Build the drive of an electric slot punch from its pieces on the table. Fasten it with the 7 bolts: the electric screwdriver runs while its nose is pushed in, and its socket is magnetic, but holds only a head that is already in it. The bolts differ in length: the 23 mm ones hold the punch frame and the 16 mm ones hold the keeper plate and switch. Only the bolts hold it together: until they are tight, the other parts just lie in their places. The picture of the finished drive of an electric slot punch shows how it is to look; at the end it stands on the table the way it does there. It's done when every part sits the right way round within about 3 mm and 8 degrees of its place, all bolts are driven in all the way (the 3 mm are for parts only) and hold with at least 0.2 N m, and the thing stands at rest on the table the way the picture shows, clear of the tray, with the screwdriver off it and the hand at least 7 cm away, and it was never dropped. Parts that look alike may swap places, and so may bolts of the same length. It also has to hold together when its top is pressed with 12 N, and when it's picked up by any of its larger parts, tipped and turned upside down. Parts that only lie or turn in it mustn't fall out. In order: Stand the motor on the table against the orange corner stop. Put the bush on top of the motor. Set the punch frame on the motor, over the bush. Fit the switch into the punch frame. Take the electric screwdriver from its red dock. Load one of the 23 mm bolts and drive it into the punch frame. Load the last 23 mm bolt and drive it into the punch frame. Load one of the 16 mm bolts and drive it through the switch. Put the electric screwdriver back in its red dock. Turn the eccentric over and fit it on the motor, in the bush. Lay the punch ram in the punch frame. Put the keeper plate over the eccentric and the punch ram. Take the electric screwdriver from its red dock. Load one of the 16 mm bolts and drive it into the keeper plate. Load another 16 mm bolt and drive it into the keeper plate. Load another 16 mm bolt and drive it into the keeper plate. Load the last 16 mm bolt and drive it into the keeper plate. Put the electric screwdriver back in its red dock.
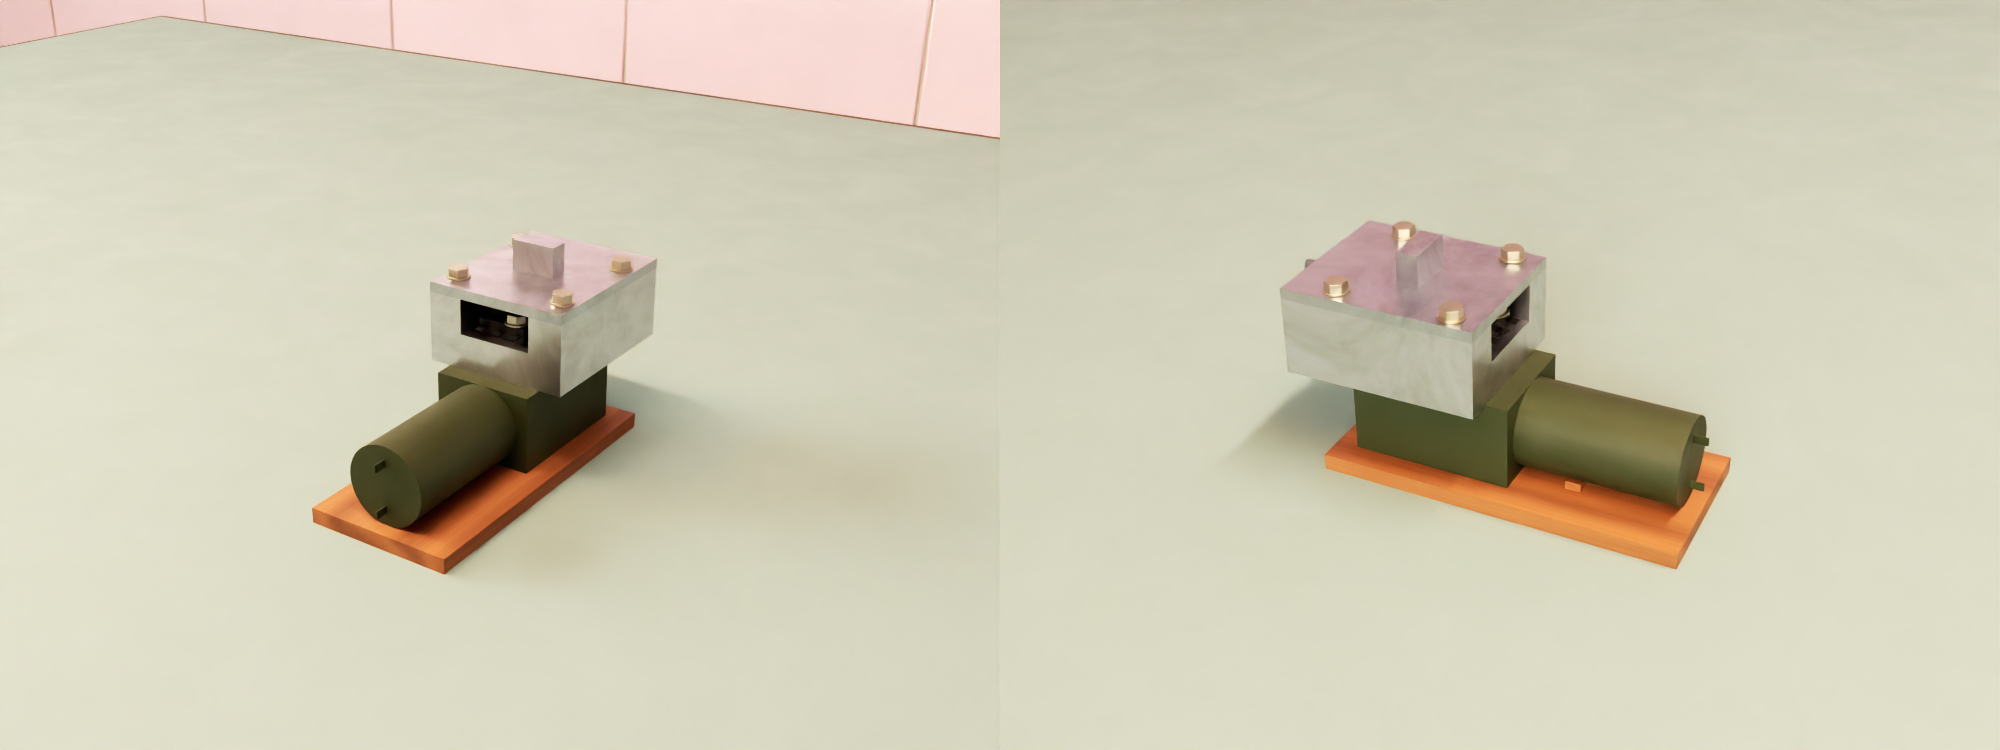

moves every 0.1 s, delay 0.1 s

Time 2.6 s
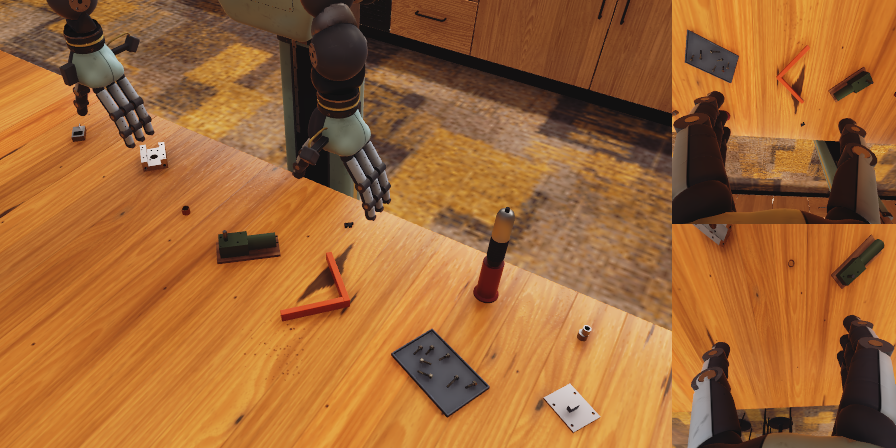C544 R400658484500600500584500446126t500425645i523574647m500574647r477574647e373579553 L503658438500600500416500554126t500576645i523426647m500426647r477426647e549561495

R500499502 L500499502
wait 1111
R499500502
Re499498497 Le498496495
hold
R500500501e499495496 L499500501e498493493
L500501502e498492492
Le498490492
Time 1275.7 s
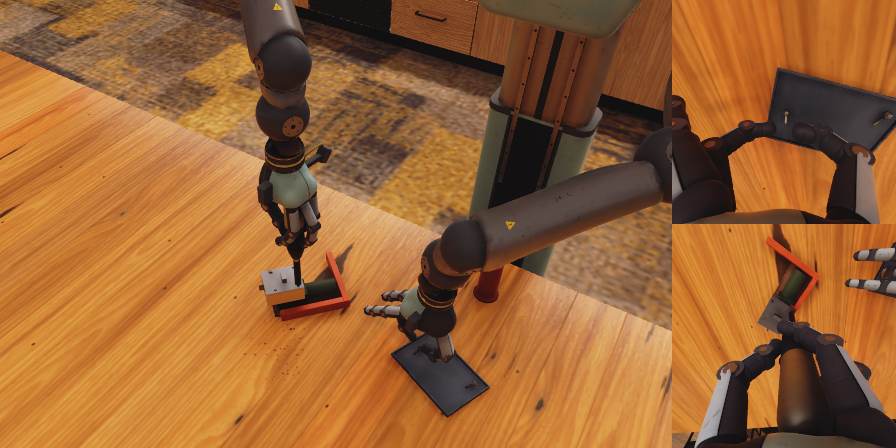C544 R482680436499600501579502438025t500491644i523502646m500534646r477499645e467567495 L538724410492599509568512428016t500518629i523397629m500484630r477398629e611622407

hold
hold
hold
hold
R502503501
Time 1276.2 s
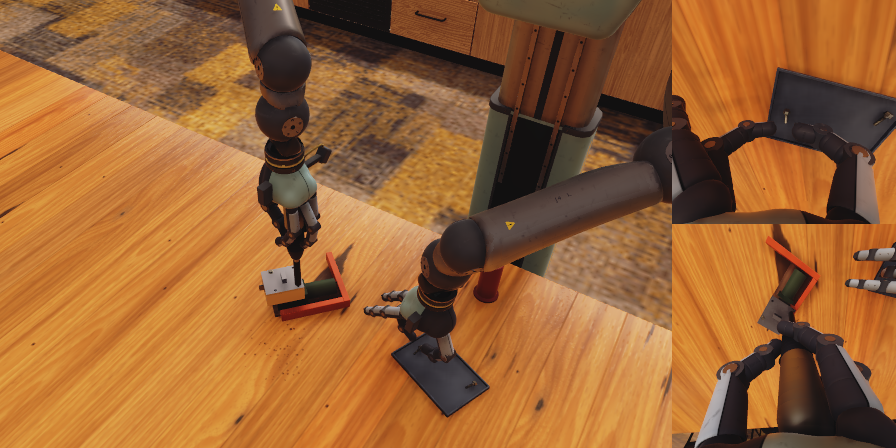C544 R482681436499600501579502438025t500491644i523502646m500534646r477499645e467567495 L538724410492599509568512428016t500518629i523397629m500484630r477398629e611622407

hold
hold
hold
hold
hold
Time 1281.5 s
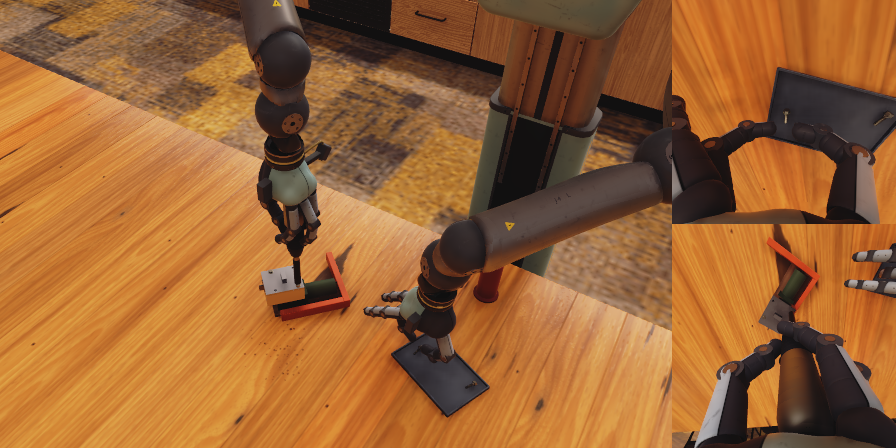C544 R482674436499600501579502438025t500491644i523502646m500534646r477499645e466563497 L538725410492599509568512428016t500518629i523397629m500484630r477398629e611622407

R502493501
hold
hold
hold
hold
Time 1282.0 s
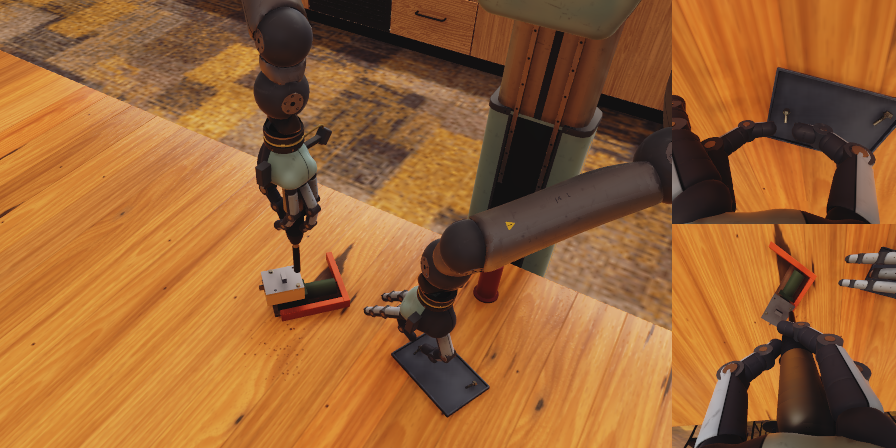C544 R482672436499600501579502438025t500491644i523502646m500534646r477499645e466562497 L538724410492599509568512428016t500518629i523397629m500484630r477398629e611622407

hold
hold
hold
hold
hold
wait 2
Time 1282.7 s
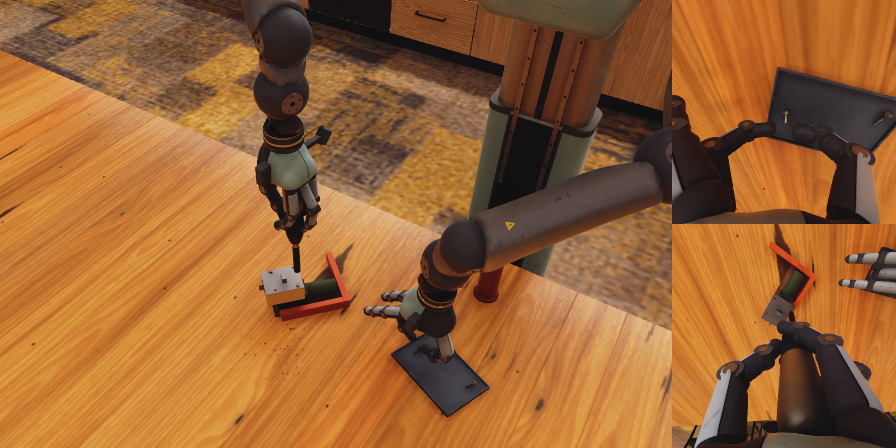C544 R482672436499600501579502438025t500491644i523502646m500534646r477500645e466562497 L538724410492599509568512428016t500518629i523397629m500484630r477398629e611622407

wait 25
Rr500501501
hold
hold
hold
hold
hold
hold
hold
Rr500500499
hold
Rt500518491
Rr500501501
hold
hold
hold
hold
hold
hold
hold
Rr500500499
hold
hold
Rr500501500
Rr500501501
hold
hold
hold
hold
hold
hold
hold
hold
hold
hold
hold
hold
hold
hold
hold
hold
L501500501t500499500
L501501501498499498500t500497499i500502502m500504498r500501501
L501503501497499497500t500495498i500504504m500508497r500504503
L501505501497499497500t500492496i500506505m500513493r500506505
L501506500497499497500t500491495i500506505m500513493r500506505
L501505500t500501502i500497497m500496503r500496497
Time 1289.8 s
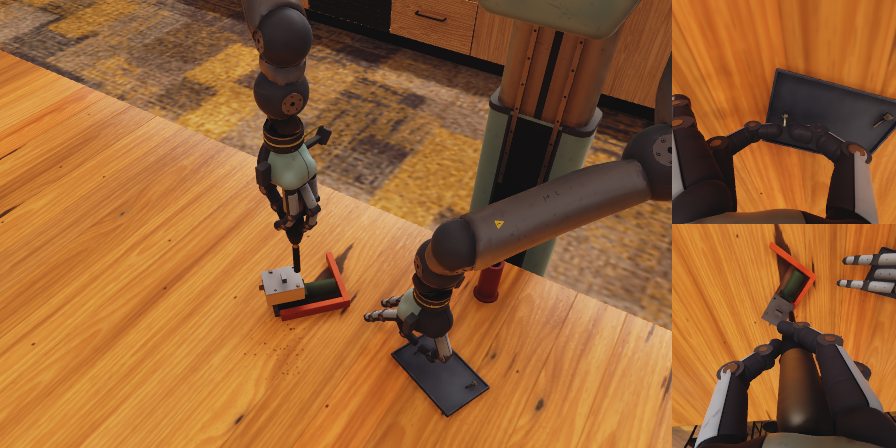C544 R482672436499600501579502438025t500491644i523502646m500534646r477500645e466562497 L538727410496600505569506428000t500511626i523403633m500495625r477403633e607622410

L502503500
hold
L501499501
Lm500498501
hold
hold
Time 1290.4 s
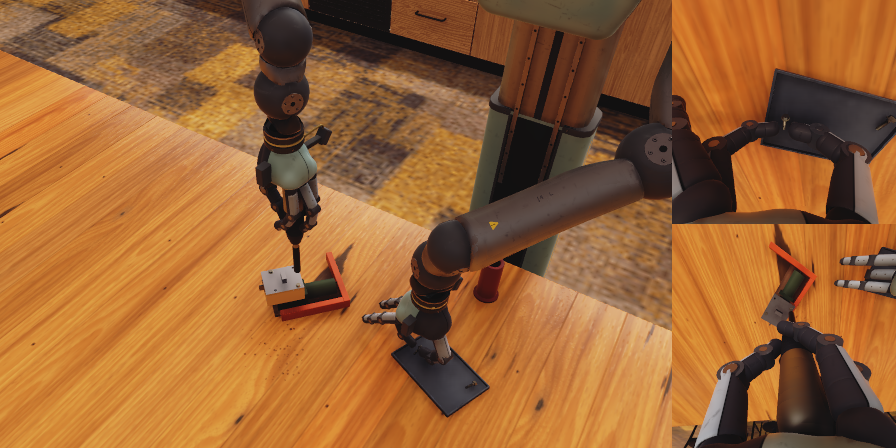C544 R482672436499600501579502438025t500491644i523502646m500534646r477500645e466562497 L538728410497600504569505428010t500515629i523397629m500487631r477398629e607623410

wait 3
L501500501
L501501501
L502502501
L502502501
L502502501
L502502501
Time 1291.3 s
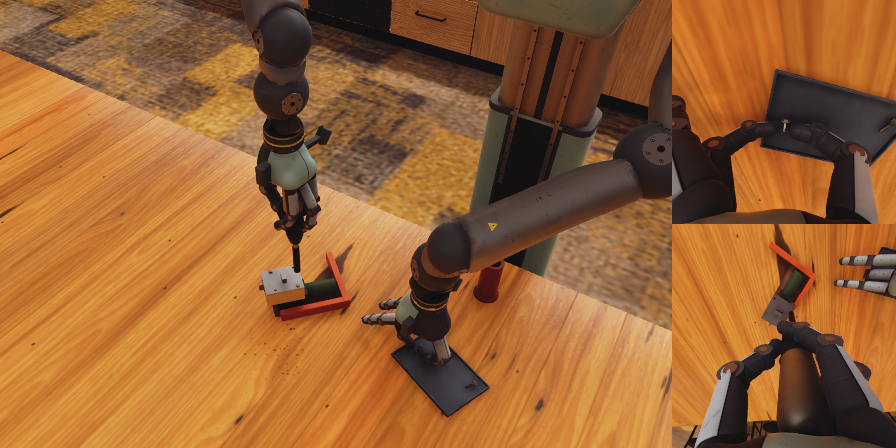C544 R482672436499600501579502438025t500491644i523502646m500534646r477500645e466562497 L538729410497600504570505428010t500515629i523397629m500487630r477398629e606623411

L502499500
L502498500
hold
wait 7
Lt500497500m500502500
Lt500495500m500505500
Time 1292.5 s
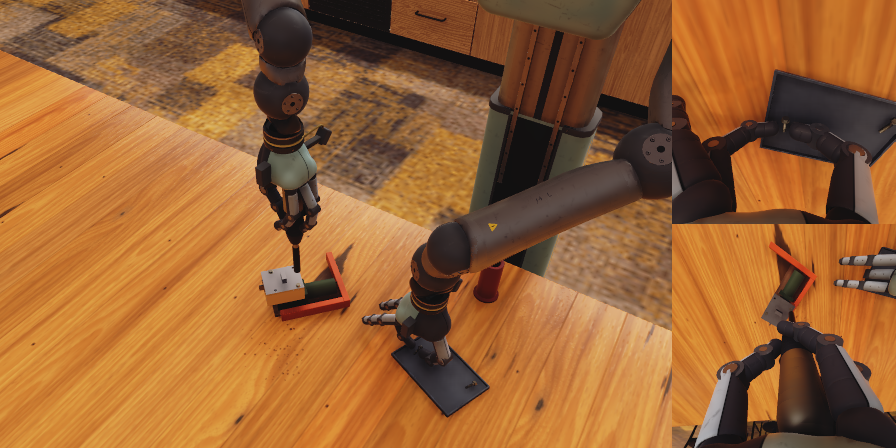C544 R482672436499600501579502438025t500491644i523502646m500534646r477500645e466562497 L538729410497600504569505428010t500514629i523397629m500487631r477398629e606623411

Rr500499500 Lt500495500
Lt500495500m500505500
Lt500496500m500505500
Lt500496500m500505500
Lt500500499m500502499
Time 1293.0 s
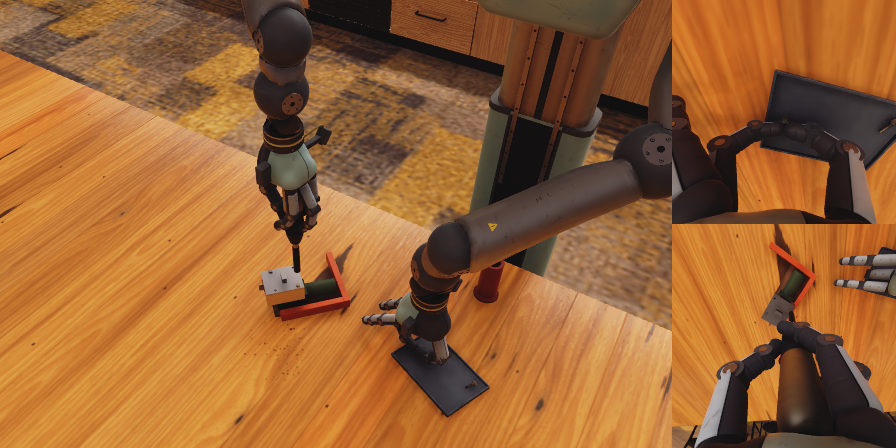C544 R482672436499600501579502438025t500491644i523502646m500534646r477499645e466562497 L538729410497600504569505428000t500509629i523397629m500493631r477398629e606623411

Lt500496496i500503503m500508494r500502501
Lt500491492i500505504m500516488r500504504
Lt500487490i500506505m500521484r500506505
Li500506505r500506505
Lt500486490i500506505r500506505
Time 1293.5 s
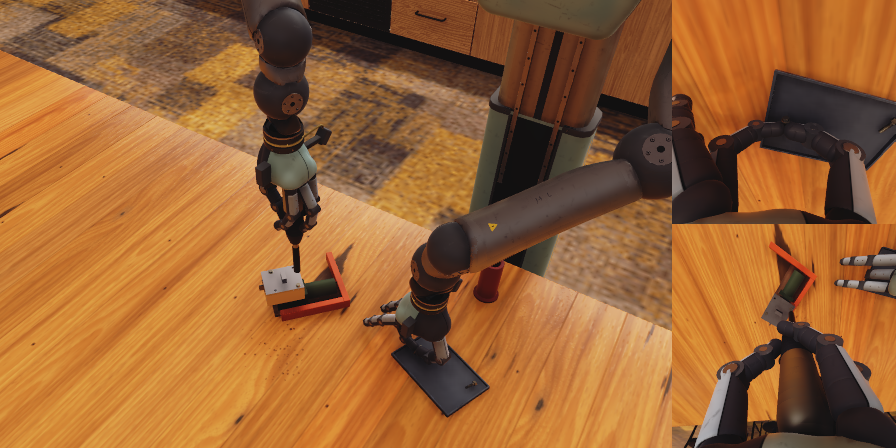C544 R482672436499600501579502438025t500491644i523502646m500534646r477499645e466562497 L538729410497600504569505428000t500509629i523403633m500493631r477403634e606623411

Li500507505r500506505
Li500507505r500507505
Li500507504
Lt500488491i500507504m500520485
L502498501t500490493i500507504m500517489r500504502
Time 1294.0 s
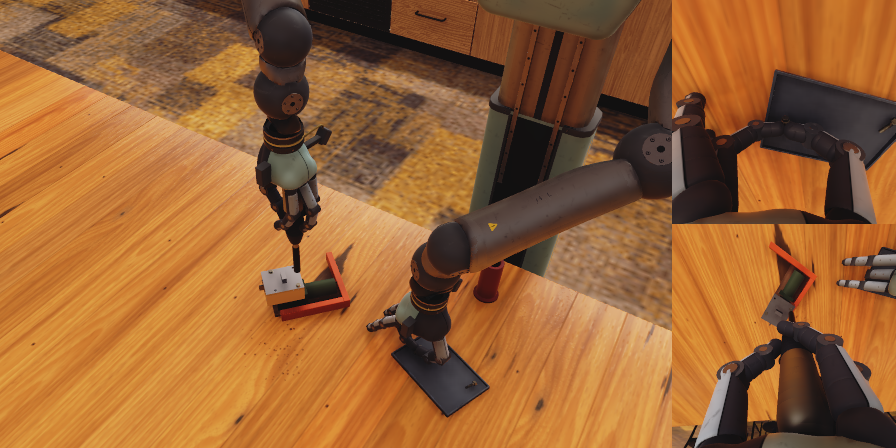C544 R482672436499600501579502438025t500491644i523502646m500534646r477499645e466562497 L538729410497600504569505428000t500509629i523413640m500493631r477411640e606623411

L502495501t500491494i500507504m500515490r500504502
L501489501t500492495i500507504m500513492r500504502
L501484501t500493495m500512492r500505502
L501483500m500511493r500505502
L501486500t500494496m500510494r500505502
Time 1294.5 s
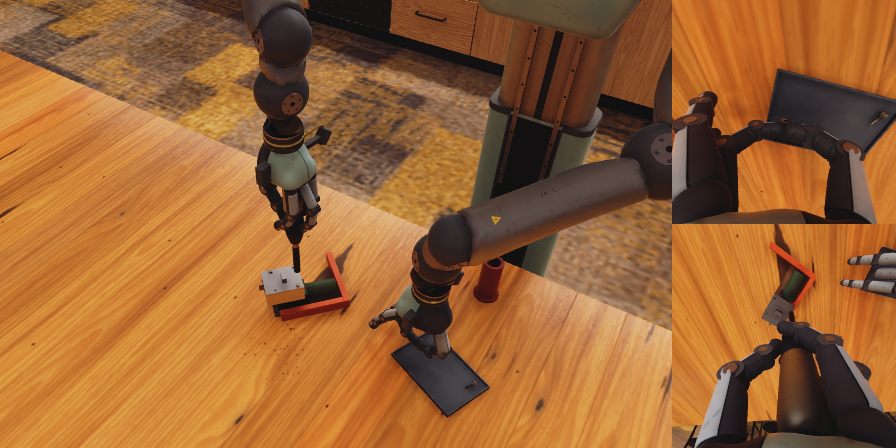C544 R482672436499600501579502438025t500491644i523502646m500534646r477499645e466562497 L538724410497600504570505428000t500509629i523421645m500493631r477418643e608622409

L501491501i500501500m500509494r500504502
hold
Lt500495496i500501500
Rm500473492 Lm500509495
hold
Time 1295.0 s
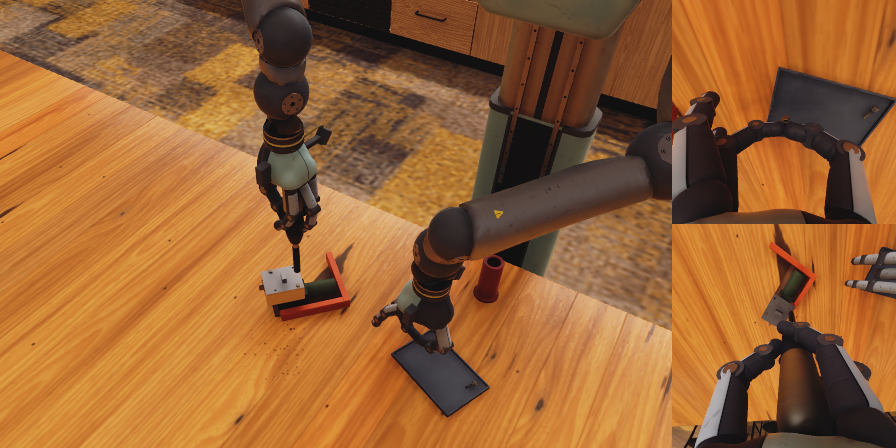C544 R482672436499600501579502438025t500491644i523502646m500534646r477499645e466562497 L538722410497600504570505428000t500509629i523422645m500494631r477422645e609621408

Lm500508495
hold
Lt500495497
hold
hold
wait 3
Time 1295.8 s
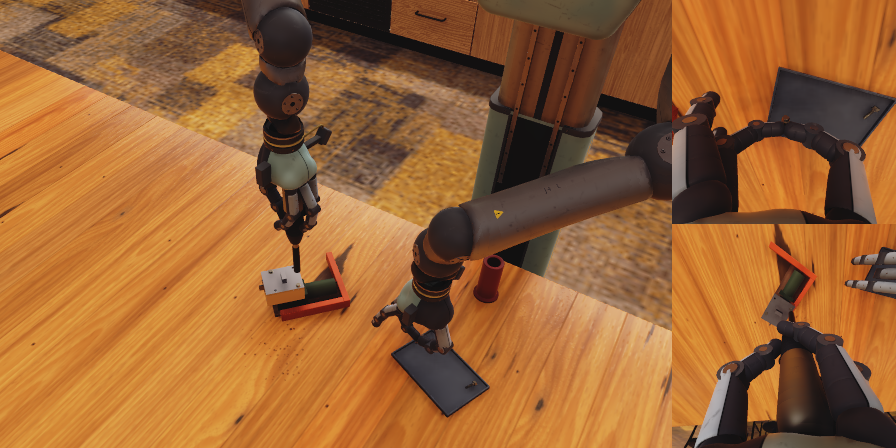C544 R482672436499600501579502438025t500491644i523502646m500534646r477499644e466562497 L538722410497600504569505428000t500509629i523422645m500494631r477422645e608621408

hold
hold
hold
hold
Rr500499499
hold
hold
hold
hold
hold
Rr500501500
hold
hold
Rt500518490
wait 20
Rr500501501
hold
R505496499 L502498502501499501500
R509494497 L503498503504497502500
R515492492500499500500 L506497505507493503500
R523489487 L508496508510489504500
R531487483500499500500 L510496511514486506500
